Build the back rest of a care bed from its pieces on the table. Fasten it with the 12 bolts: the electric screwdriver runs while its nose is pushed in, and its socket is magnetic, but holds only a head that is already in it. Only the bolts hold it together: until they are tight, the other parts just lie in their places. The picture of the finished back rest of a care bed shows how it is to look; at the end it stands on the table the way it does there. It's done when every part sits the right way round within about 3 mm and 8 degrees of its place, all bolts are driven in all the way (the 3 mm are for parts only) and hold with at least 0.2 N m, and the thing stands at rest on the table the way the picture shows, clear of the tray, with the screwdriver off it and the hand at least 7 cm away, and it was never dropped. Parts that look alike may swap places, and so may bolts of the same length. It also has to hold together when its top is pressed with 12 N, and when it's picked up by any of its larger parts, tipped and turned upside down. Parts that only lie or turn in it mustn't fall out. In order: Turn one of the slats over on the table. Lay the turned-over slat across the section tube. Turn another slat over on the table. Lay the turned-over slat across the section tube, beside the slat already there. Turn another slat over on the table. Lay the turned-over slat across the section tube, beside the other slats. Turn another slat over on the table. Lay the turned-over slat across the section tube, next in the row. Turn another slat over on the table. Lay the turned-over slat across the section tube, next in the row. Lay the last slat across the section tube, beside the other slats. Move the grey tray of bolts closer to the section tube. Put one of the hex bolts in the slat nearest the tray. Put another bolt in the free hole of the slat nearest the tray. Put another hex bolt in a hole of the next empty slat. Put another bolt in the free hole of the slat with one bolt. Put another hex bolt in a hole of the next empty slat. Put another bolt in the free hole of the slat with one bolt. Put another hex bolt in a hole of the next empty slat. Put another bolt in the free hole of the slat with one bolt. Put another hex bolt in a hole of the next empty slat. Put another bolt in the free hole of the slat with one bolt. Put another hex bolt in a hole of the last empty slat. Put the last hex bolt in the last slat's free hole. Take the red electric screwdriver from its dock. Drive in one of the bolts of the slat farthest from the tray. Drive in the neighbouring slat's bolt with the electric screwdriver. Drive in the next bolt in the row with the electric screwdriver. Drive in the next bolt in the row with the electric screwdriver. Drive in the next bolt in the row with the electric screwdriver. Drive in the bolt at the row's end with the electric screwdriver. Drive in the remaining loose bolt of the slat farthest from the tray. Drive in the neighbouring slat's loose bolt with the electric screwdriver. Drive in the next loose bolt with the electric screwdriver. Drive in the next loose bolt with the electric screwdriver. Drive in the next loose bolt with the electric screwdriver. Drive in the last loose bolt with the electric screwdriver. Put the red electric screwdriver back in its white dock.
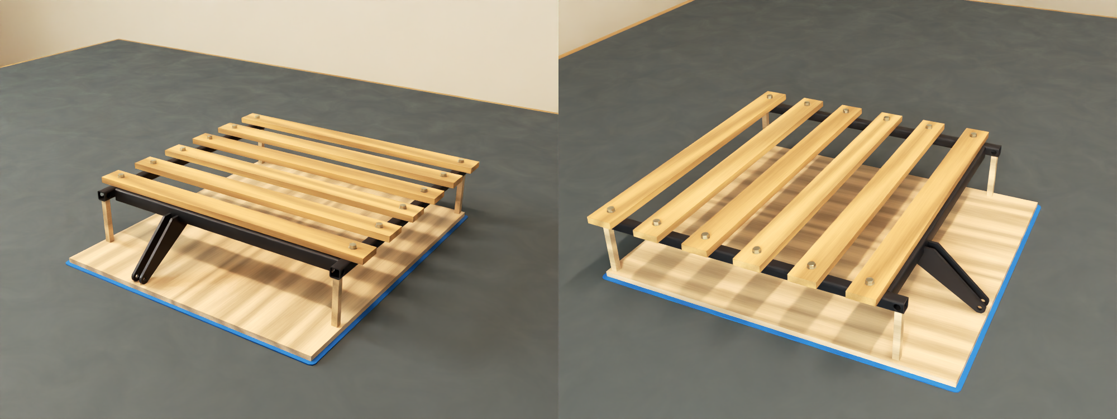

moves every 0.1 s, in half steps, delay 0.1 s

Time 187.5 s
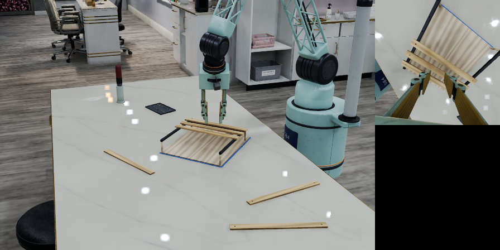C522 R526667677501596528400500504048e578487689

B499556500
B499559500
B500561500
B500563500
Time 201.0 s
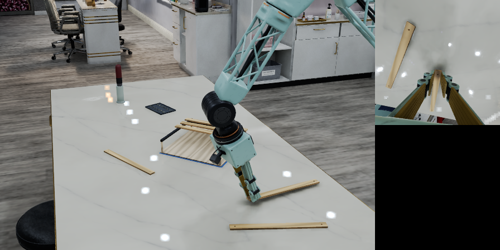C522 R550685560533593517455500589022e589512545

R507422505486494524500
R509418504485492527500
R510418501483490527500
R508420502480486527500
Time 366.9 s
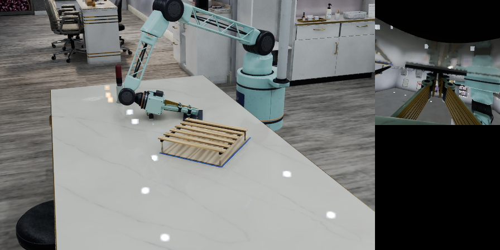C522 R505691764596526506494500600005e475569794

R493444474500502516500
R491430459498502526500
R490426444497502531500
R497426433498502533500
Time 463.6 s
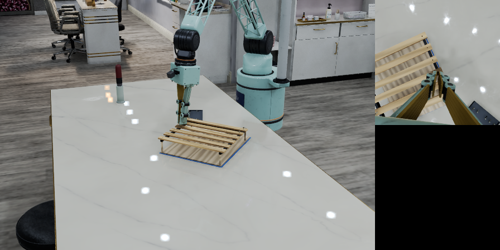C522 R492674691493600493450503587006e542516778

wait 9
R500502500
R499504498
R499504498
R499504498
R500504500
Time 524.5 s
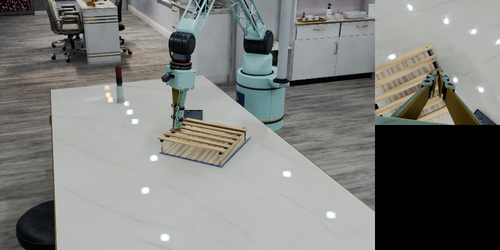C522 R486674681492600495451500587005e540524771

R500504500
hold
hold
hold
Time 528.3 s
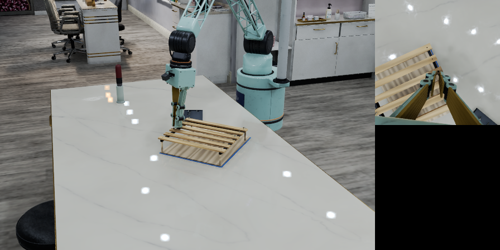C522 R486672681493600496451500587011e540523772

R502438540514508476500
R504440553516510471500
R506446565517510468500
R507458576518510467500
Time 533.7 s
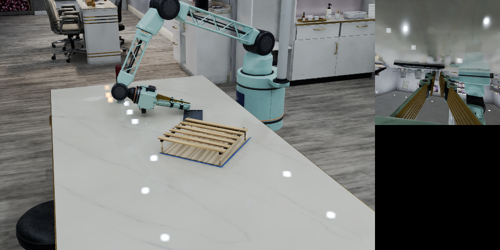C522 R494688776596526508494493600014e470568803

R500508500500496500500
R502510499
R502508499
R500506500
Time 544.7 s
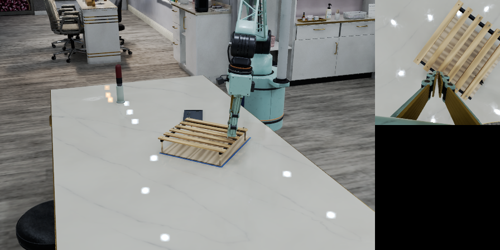C522 R542670648490599498499502600005e572532752

R511508503
R505506502
R504506498
hold
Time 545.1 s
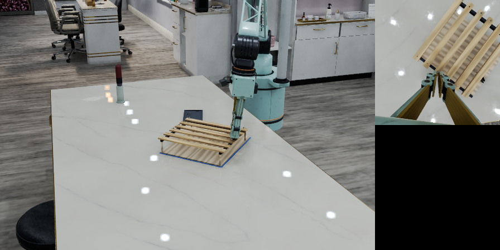C522 R545672648490600498499502600005e574532752

hold
hold
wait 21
R500502500
R500506500
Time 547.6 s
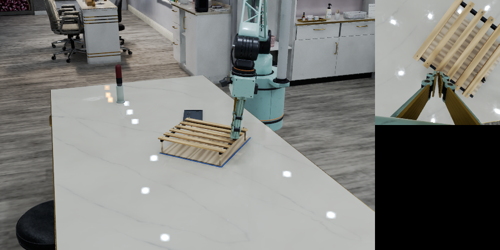C522 R545672648490600498499502600005e574532752

R500508500
R500506500
hold
hold
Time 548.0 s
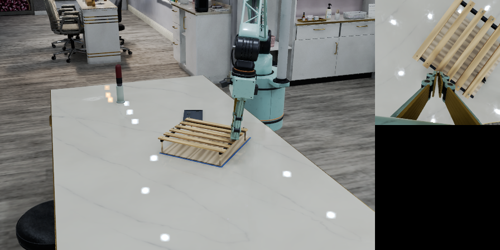C522 R545673648490599498499502600005e574532751

hold
hold
hold
hold
hold
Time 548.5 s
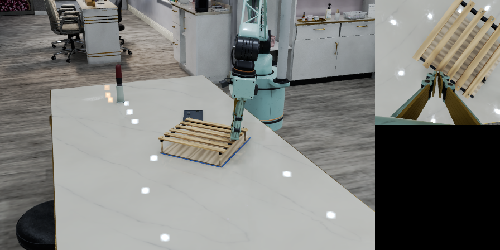C522 R545673648490599498499502600005e574532751

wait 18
R500502500
R501498502
hold
hold
R498502501
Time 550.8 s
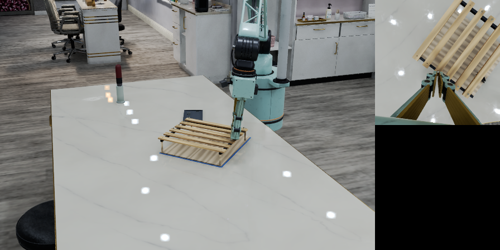C522 R545673649490600498499502600005e574532752

R498502501
R500504500
R500504500
hold
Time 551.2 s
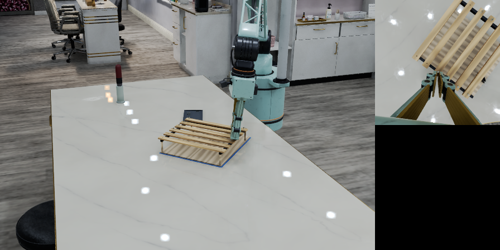C522 R545673649490600498499502600005e574532752

R500500500
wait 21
R499502498
R499504494
R500506496
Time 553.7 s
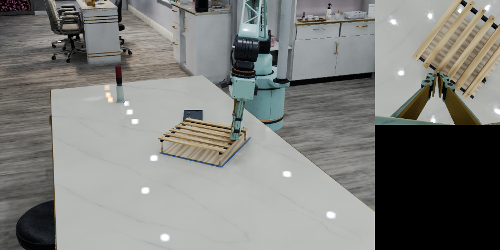C522 R545674648490600498499502600005e573533751

hold
R500502500
R498502501
R500504500
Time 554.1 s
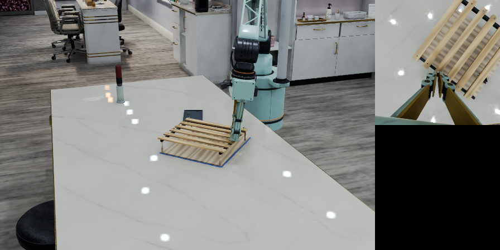C522 R545674648490600498499502600005e573533751

hold
hold
R500502500
hold
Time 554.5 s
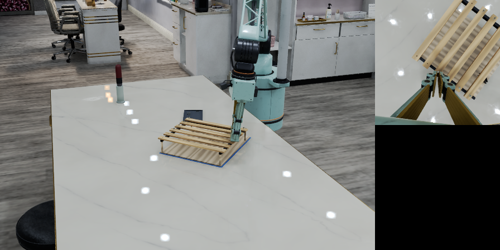C522 R545675648490600498499501600005e573534751

hold
hold
hold
hold
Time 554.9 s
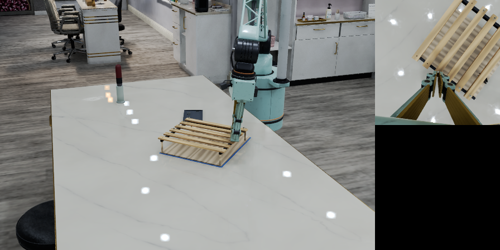C522 R545675648490600498499501600005e573534751

hold
hold
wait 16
R500500500500500500514
R500498500500500500505
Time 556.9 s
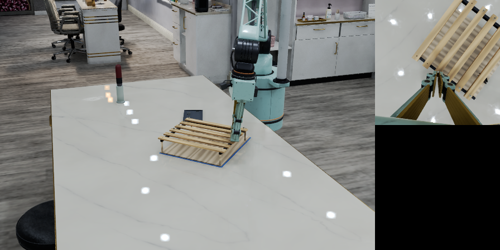C522 R545675648490599498499502600005e573534751

hold
hold
hold
R498496501
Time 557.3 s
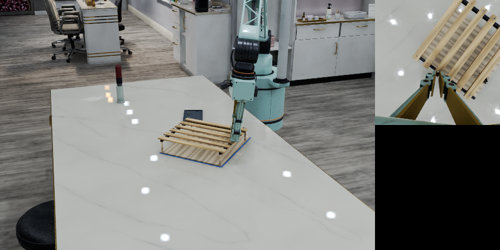C522 R545675648490599498499502600011e573533751

R499488503501500497500
R494476519501500493500
R486466537501500486503
R479462562502500478500
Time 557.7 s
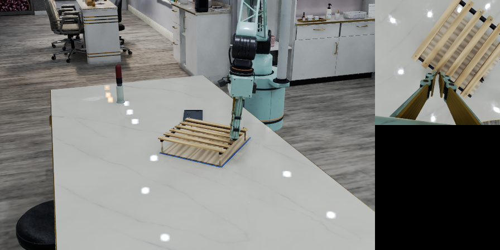C522 R544671651493600499499501600011e572531753

R475466580503500473500
R473474592503500469500
R471484593502500467500
R469492597505500468500
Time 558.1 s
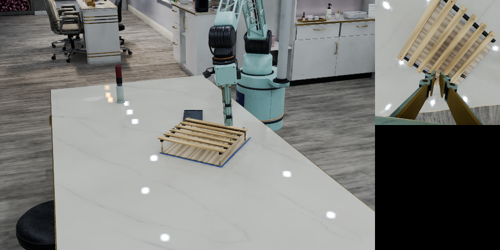C522 R539665669512599499499501600014e562521764

R464498602507500467500
R465502599507500467500
R470506599507498467500
R472508595505498468500
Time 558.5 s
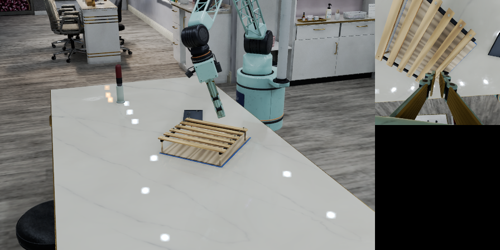C522 R532664690534594500499500600014e548516775

R469508592505500468500
R467508593507500467500
R469512597508500468500
R470516596506498469500
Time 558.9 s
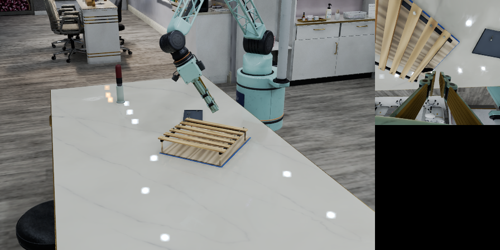C522 R525666711554584501499499600014e533517782

R472516595505498468500
R469518592507500467500
R470516592506500469500
R469520590506498469500
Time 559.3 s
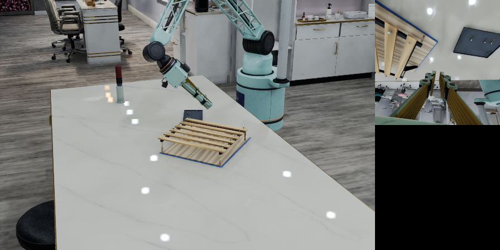C522 R519669732572570502500497600014e516523788

R470528592505498468500
R469534592505498468500
R471532593506498469500
R472536591506498469500
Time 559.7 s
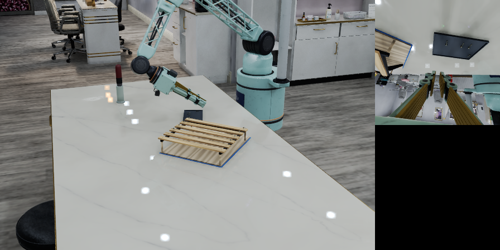C522 R512675752585552503499496600014e498535794

R472538591506498469500
R473542579504498470500
R475546566503498476500
R482542546504498482500
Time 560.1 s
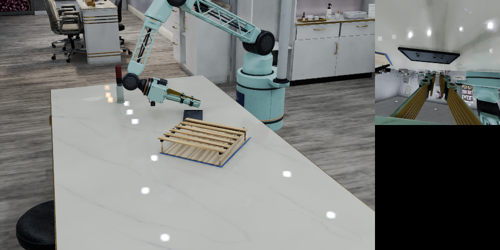C522 R506684770595532503499494600014e480552801

R491528525503498489500
R499516510
R500506504
hold
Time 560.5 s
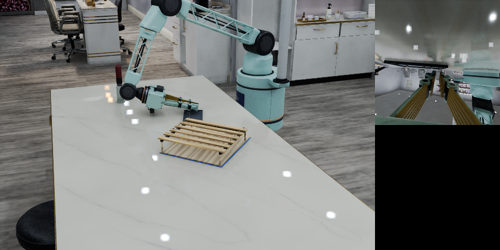C522 R505689775597525503498493600014e472564803

hold
hold
hold
hold
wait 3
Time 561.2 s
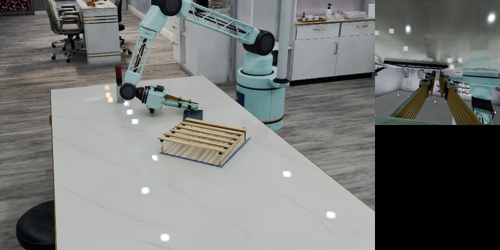C522 R505689775597526504498493600014e472564802

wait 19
R500502500500500500497
R500504500
R501506502
R501508502
R500508500
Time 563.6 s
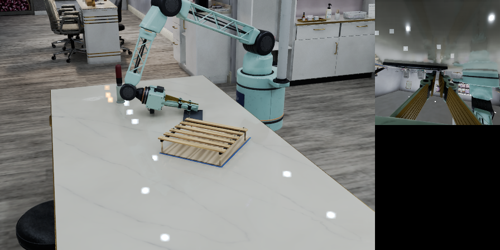C522 R505690776597526504498493600011e472564802

R500506500
R500504500
R500504500
R500504500
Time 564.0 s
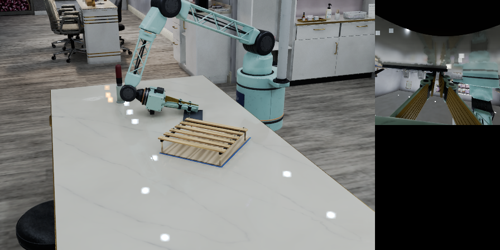C522 R505691775597526504498493600011e472565802

R500504500
hold
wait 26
R500502500500500500489
hold
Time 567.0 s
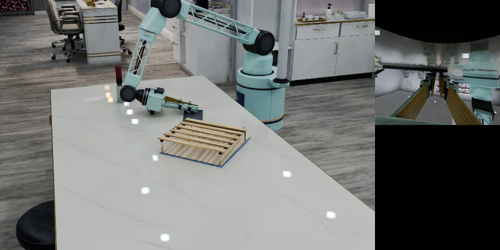C522 R505691775597525504498493600011e471566802

hold
hold
hold
R500496500499500503500
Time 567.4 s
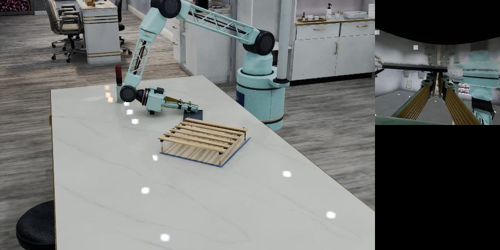C522 R505691775597525504498493600005e471566802

R500488500499498503500
R498466496498492505500
R497448490499486510500
R496432484498480517500
